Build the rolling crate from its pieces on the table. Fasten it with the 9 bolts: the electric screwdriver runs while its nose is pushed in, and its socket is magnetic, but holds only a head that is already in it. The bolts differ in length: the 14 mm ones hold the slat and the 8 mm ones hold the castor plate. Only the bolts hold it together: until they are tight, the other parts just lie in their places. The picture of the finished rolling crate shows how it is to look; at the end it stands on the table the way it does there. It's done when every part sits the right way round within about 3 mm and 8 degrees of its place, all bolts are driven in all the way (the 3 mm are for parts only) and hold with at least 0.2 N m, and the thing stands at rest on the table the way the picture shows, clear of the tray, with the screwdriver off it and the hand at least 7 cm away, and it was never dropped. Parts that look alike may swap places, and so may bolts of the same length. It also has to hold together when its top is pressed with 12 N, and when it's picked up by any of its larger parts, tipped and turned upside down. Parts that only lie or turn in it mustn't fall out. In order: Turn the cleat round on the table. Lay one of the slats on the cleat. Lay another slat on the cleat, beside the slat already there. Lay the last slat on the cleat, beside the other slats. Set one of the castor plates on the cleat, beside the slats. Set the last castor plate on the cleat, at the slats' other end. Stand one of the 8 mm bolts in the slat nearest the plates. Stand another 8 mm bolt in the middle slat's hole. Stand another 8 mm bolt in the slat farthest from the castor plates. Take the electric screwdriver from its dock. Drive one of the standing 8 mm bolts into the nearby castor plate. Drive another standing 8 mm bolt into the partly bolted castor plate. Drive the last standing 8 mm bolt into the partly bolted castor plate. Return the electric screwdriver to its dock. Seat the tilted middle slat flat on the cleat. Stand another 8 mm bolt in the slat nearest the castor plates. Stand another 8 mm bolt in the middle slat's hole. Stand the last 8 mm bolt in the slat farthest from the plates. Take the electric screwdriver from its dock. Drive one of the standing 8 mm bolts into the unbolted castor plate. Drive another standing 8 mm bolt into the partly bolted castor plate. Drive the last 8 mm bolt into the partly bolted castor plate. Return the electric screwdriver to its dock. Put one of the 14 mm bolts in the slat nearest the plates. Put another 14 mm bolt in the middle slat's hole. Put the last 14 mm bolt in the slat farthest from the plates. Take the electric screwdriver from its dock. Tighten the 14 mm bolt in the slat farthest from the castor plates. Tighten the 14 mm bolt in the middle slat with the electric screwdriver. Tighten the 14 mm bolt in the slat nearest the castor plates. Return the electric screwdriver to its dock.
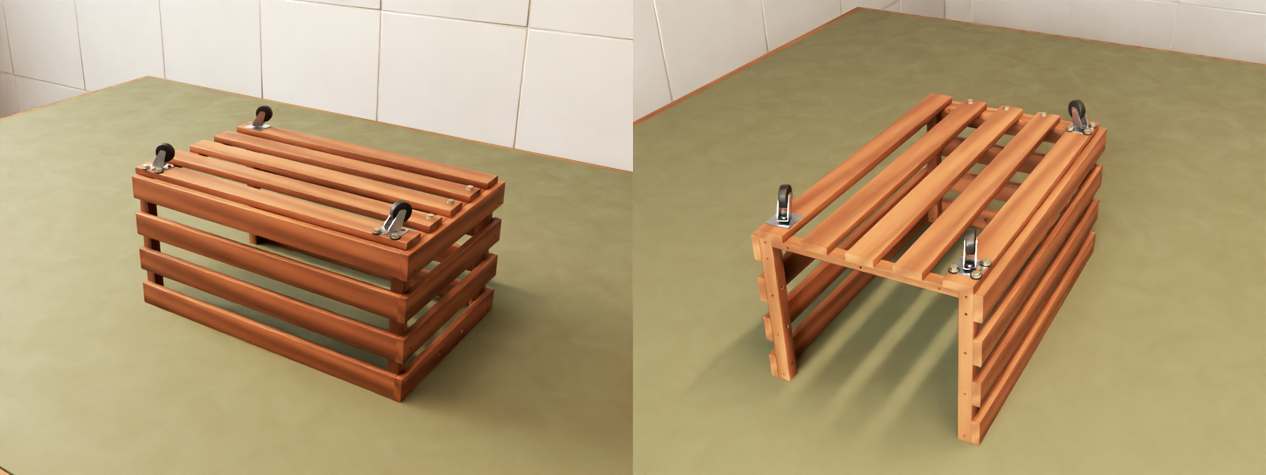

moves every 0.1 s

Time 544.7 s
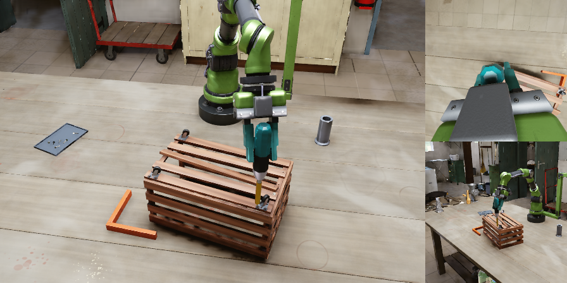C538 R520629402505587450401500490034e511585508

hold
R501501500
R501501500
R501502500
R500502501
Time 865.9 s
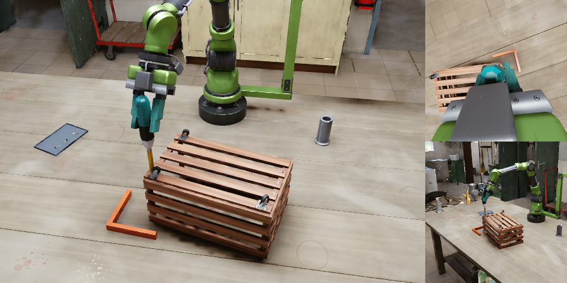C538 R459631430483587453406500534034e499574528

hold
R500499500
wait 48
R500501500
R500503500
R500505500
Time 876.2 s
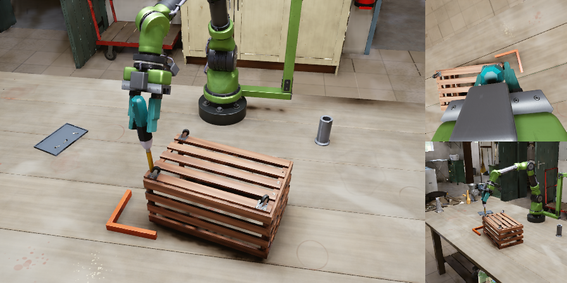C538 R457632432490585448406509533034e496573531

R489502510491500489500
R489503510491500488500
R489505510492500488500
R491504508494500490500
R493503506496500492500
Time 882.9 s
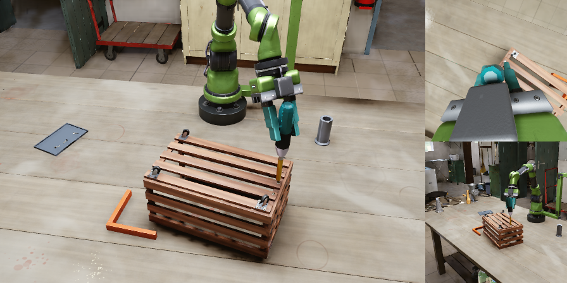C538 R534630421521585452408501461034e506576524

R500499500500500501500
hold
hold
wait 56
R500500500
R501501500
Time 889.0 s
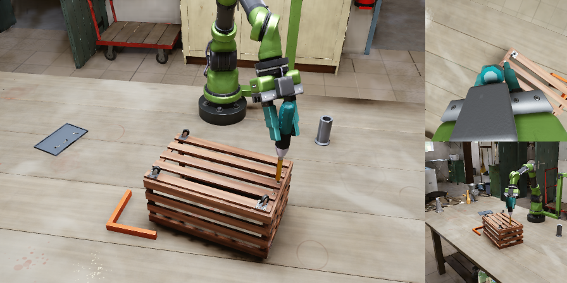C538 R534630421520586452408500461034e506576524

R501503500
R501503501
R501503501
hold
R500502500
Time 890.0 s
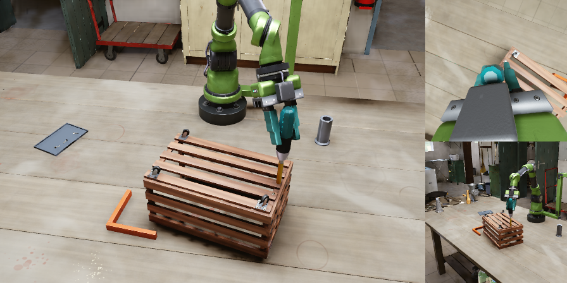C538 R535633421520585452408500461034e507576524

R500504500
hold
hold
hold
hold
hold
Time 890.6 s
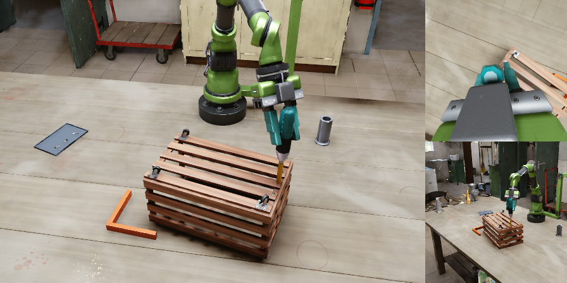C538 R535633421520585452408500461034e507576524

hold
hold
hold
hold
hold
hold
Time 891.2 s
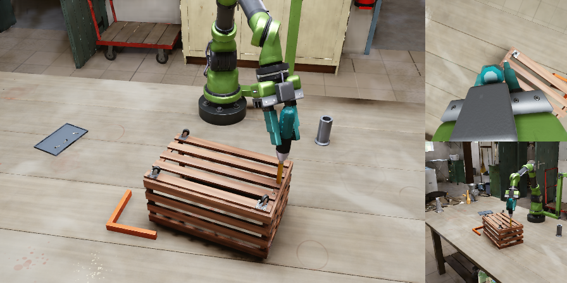C538 R535633421520585452408500461034e507576524

hold
hold
hold
hold
hold
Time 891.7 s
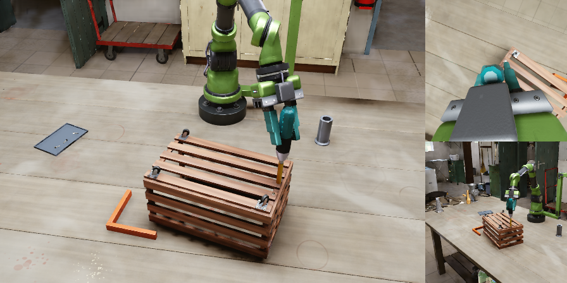C538 R535633421520585452408500461034e507576524

hold
hold
hold
hold
hold
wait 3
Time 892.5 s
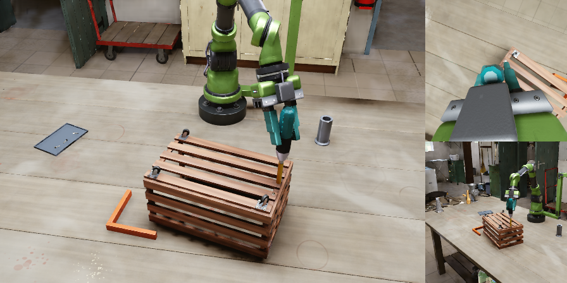C538 R535633421520585452408500461034e507576524

hold
hold
hold
hold
hold
hold
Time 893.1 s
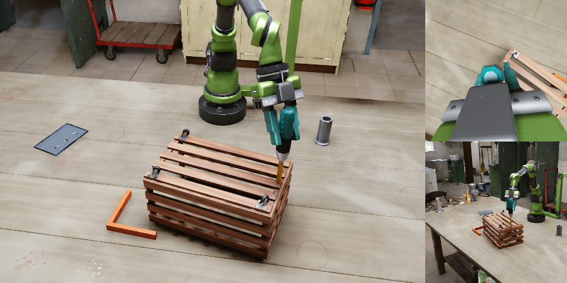C538 R535633421520585452408500461034e507576524

hold
hold
hold
hold
hold
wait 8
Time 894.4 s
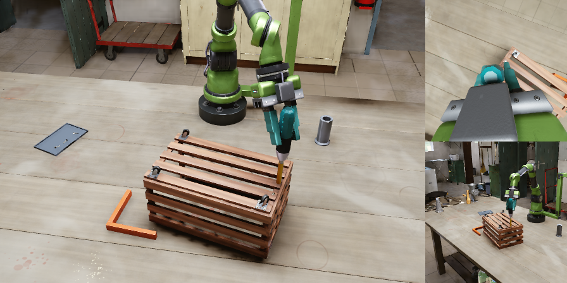C538 R535633421520585452408500461034e507576524

hold
hold
hold
hold
hold
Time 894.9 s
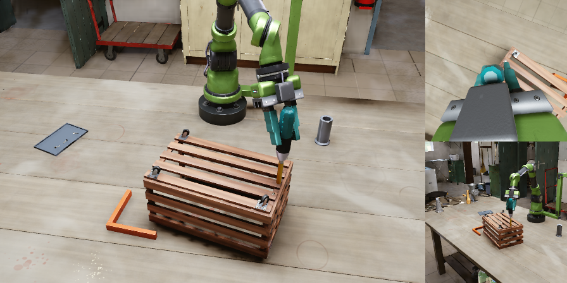C538 R535633421520585452408500461034e507576524

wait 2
R500503500
R500501500
R500498500
R500497500
R500494500
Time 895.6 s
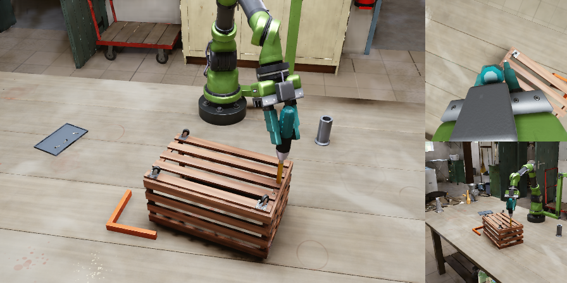C538 R535632421520586452408500461034e507576524

R500492500
R500491500
R500490500
R500491500
hold
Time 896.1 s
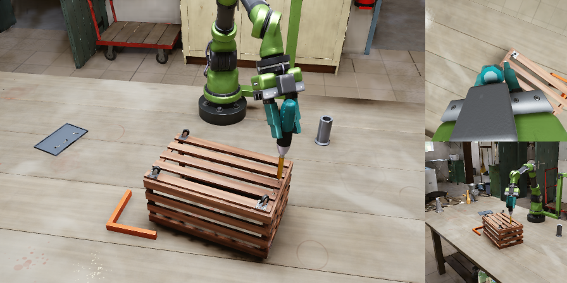C538 R535628421520586452408500461034e507576524

R500498501
hold
R500499500
hold
hold
hold
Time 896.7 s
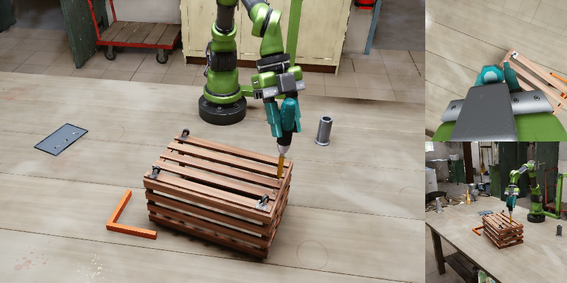C538 R535627421520586452408500461034e507576524

hold
hold
hold
hold
hold
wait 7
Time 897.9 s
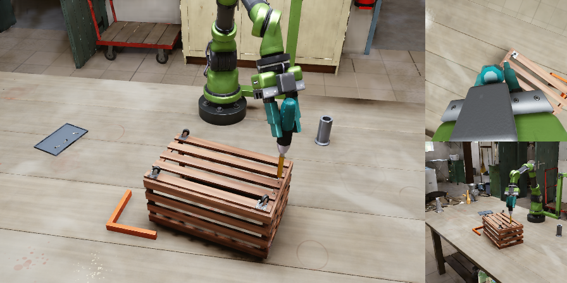C538 R535627421520586452408500461034e507576524

hold
hold
hold
hold
hold
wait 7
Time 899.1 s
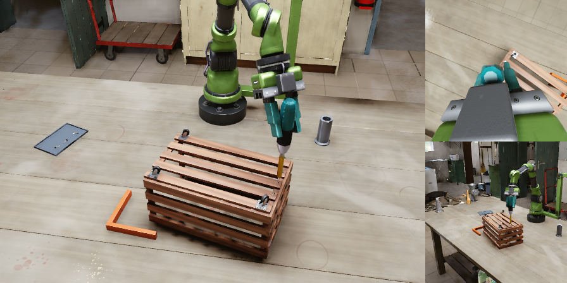C538 R535627421520586452408500461034e507576524

hold
hold
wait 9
R497494501500502500500
R493488501501503500500
R483485502501506500500
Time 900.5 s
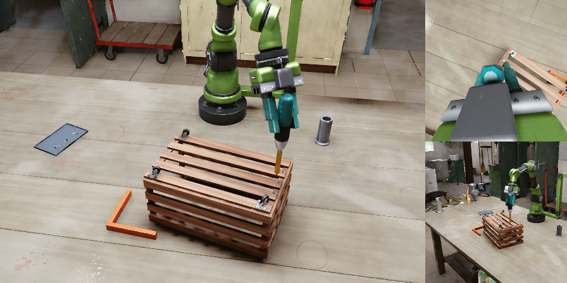C538 R533624421518586452407500464034e507576525

R472485503501509500500
R461485503501512500500
R453487503502513500500
R448490503501513500500
R446493503501514500500
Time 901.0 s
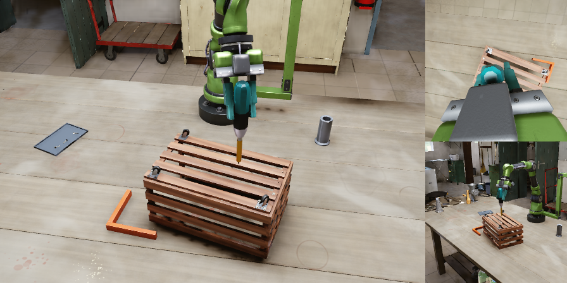C538 R508618423507587451401501488034e503574528

R446495504501514501500
R446496505500513501500
R446498505499513500500
R445501505499513500500
R446503504499514501500
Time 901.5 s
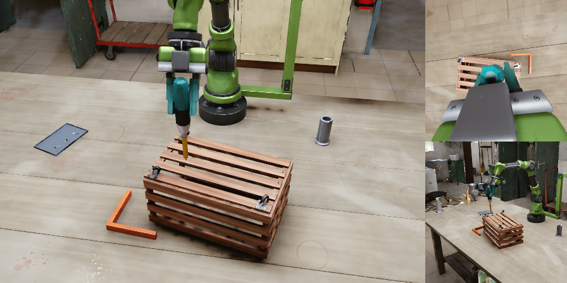C538 R478617425494587451401500513034e499574528

R447504504499514501500
R453507504498514500500
R460512504498514500500
R475517502498509500500
R491520501
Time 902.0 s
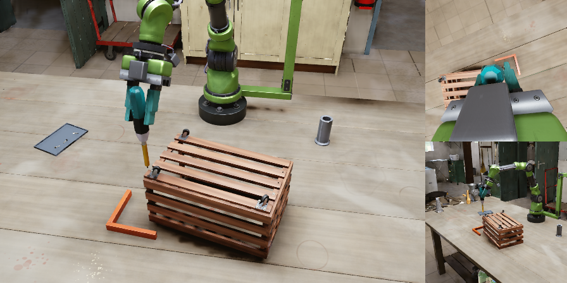C538 R457624426483585451406501534034e495575526

R500517501500501501500
R501511501
R501504500500500500500
R501501500
hold
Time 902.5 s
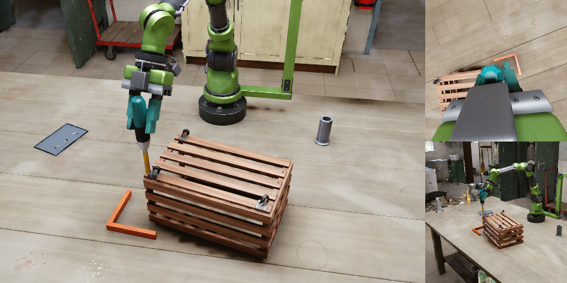C538 R457629426482586451406501535034e496575527

R500499500
hold
hold
hold
hold
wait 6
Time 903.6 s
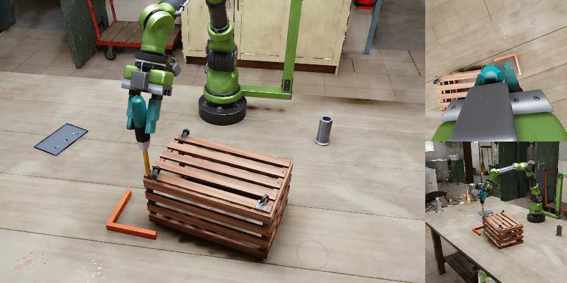C538 R457629426482585451406501535034e496575527

hold
hold
hold
hold
hold
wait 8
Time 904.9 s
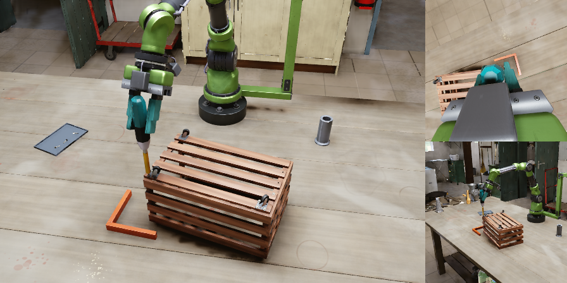C538 R457629426482585451406501535034e496575527

hold
hold
hold
hold
hold
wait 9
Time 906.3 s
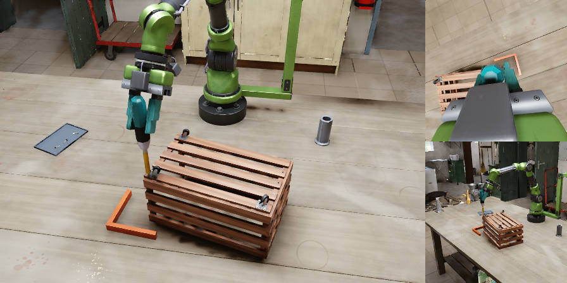C538 R457629426482585451406501535034e496575527

hold
hold
hold
hold
hold
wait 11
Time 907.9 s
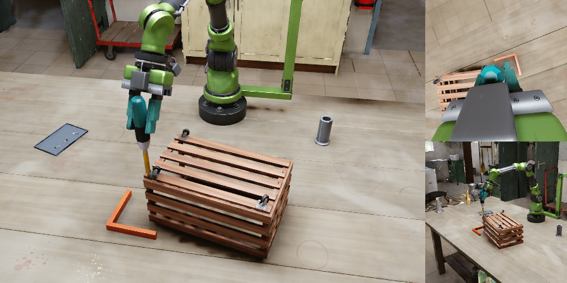C538 R457629426482585451406501535034e496575527

hold
hold
hold
hold
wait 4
R500500502
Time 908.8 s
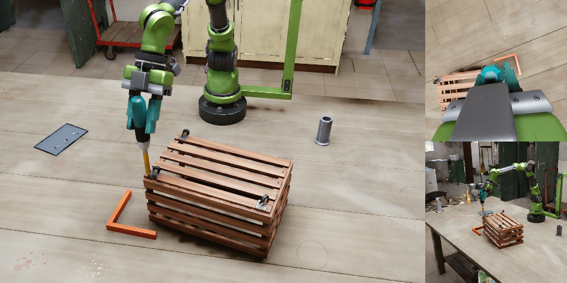C538 R457629426482585451406501535034e496575527

hold
R500500502
R500501501
R500502500
hold
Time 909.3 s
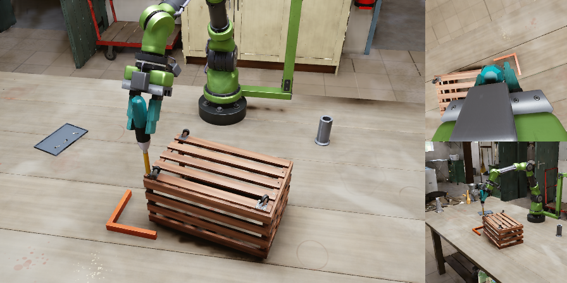C538 R457630427482585451406501535034e496575527

R500501500
R500501501
R501501501
R501500500
hold
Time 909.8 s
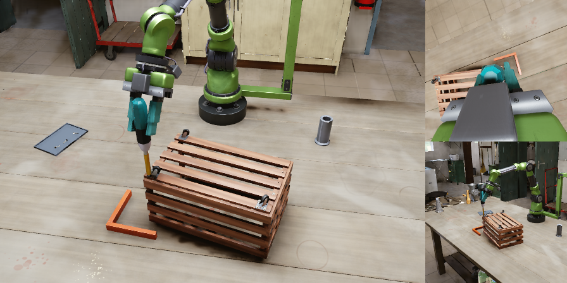C538 R458631427482585451406501535034e496575527

hold
hold
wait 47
R500500500
R500502500
R500504500
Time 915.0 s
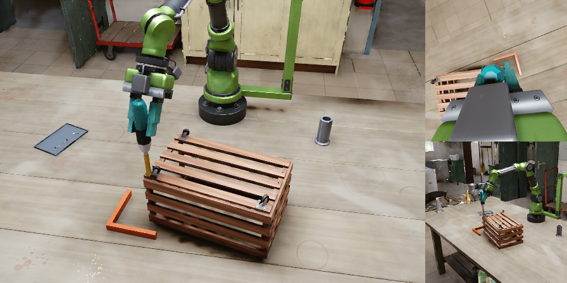C538 R458631427482585451406501535034e496575527

R500506500
R500507500
R500506500
R500506500
hold
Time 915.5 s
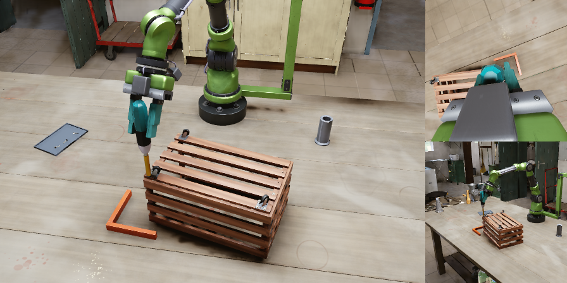C538 R458632427482585451406501535034e496575527

R500506500
hold
R500506500
R500506500
hold
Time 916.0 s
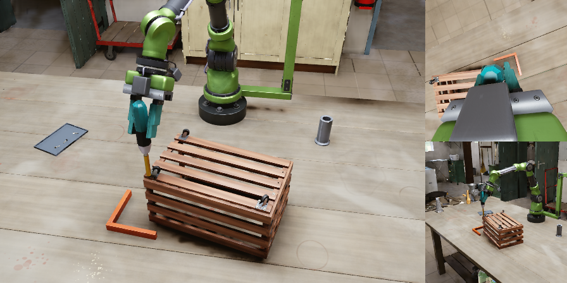C538 R458632427482585451406501535034e496575527

R500506500
hold
R500506500
hold
hold
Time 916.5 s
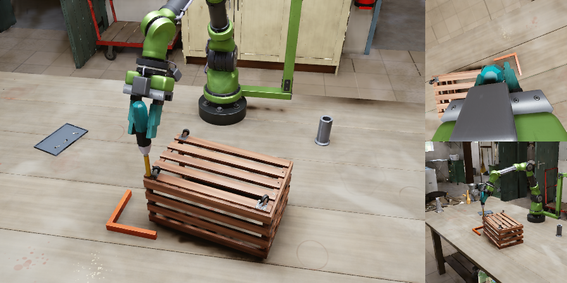C538 R458633427482585451406501535034e496575527

hold
hold
hold
hold
hold
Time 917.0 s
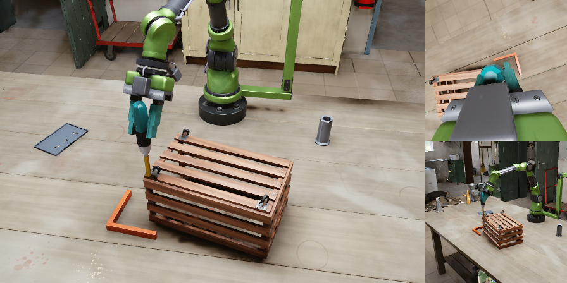C538 R458633427482585451406501535034e496575527

hold
hold
hold
R500506500
hold
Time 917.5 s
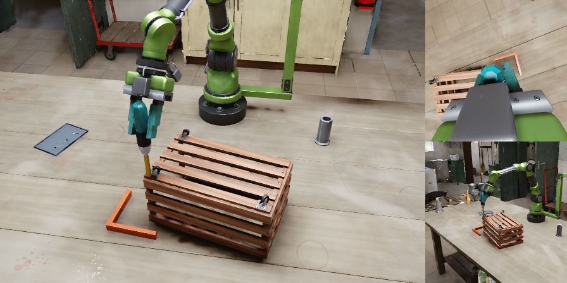C538 R458633427482585451406501535034e496575527

hold
R500505500
hold
hold
R500506500
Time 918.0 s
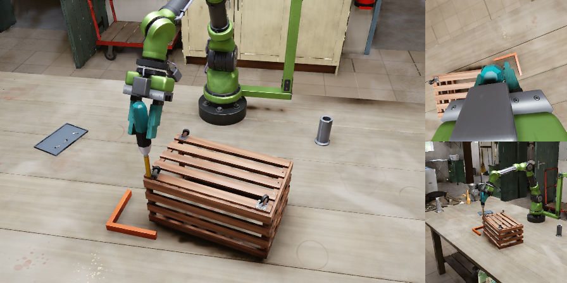C538 R458633427482585451406501535034e496575527

hold
hold
hold
hold
hold
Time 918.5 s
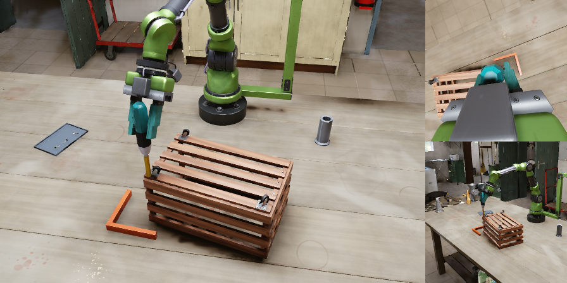C538 R458633427482585451406501535034e496575527

hold
hold
hold
hold
hold
hold
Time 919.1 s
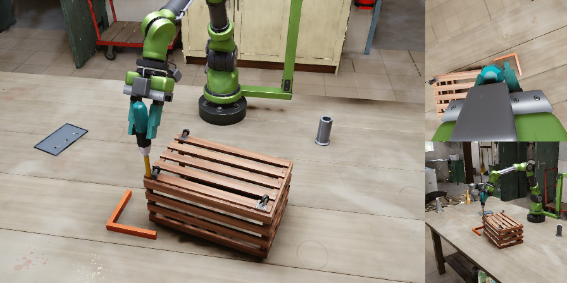C538 R458633427482585451406501535034e496575527

hold
hold
R500503500
R500500500
R499499500
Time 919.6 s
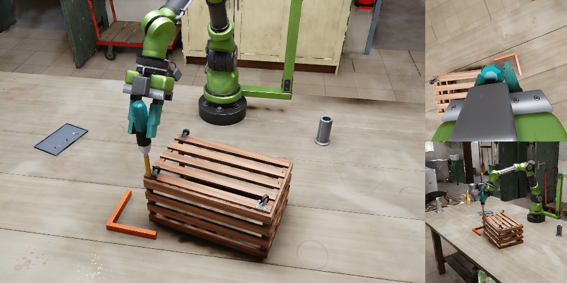C538 R458632427482585451406501535034e496575527

R499499500
R494500501500500495500
R488500502498500489500
R485502503498500486500
R485503503498500486500
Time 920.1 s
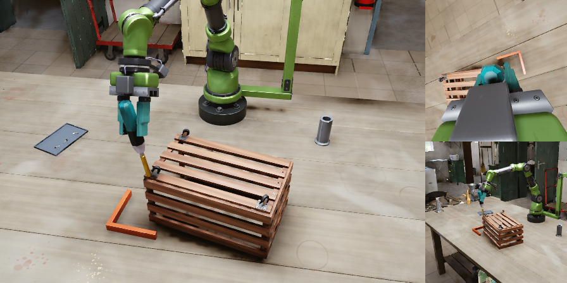C538 R452633427498586449408518534034e491576525

R485504504498500485500
R485505504498500485500
R488504503499500488500
R492503502500500490500
R496500501
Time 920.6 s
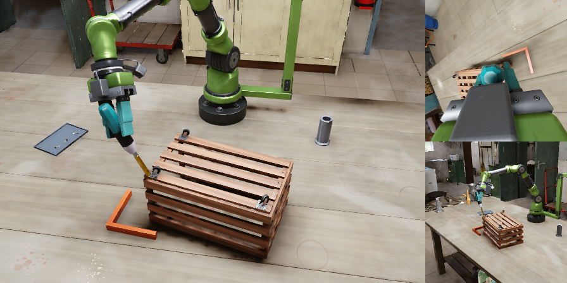C538 R445635429517582446415540534034e482580522

R500496501501500498500
R501493500
R501492500
R500495500
R500497500
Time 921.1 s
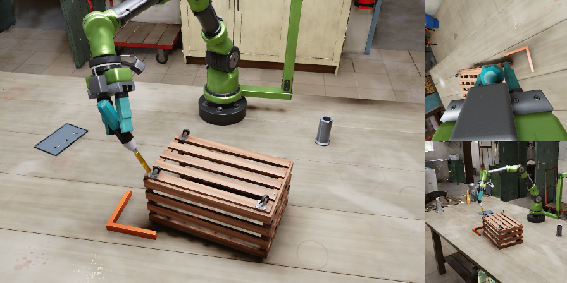C538 R446632429518582446415541534034e481580522

hold
hold
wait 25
R499496500
R498493500
R502489500499499501500
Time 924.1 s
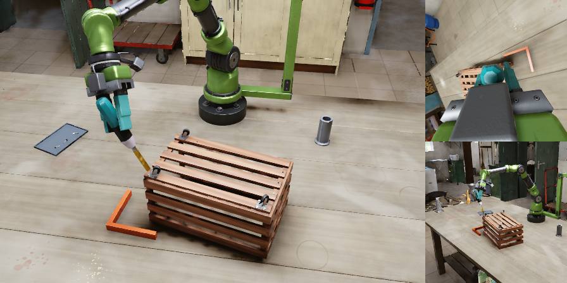C538 R445631429518582446415540534034e481580522

R509485499499496502500
R521483496499493504500
R531484493499492505500
R540485490499491506500
R544486489499490507500
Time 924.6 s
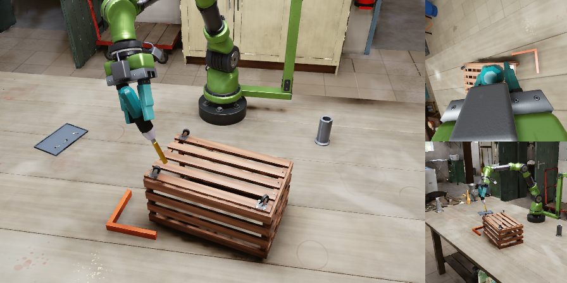C538 R461622425518583447408532520034e487578524

R547488489499490506500
R547492489499490505500
R547493489498490506500
R547494490498490506500
R547495491499490506500
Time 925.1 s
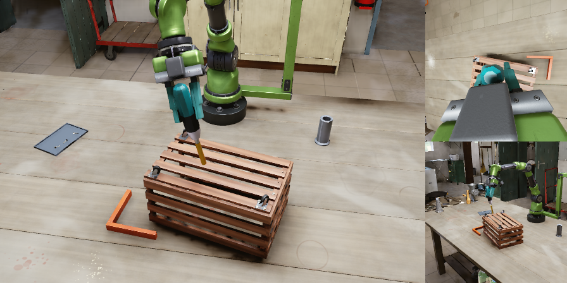C538 R487618420518584448402521501034e494576525

R549497491499490505500
R550499491498490505500
R549501490498490506500
R549503490499489506500
R549505490499489506500
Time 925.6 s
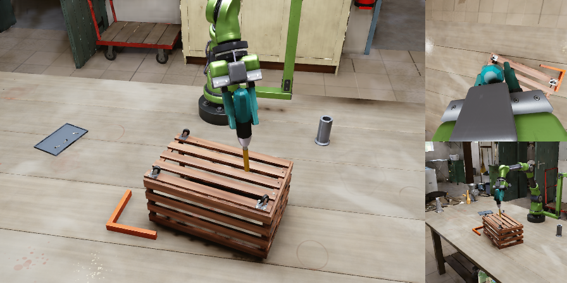C538 R512618415518585450402511483034e501577521

R545509491498490506500
R539513492498490505500
R527517495499492504500
R515519497499494503500
R506515499
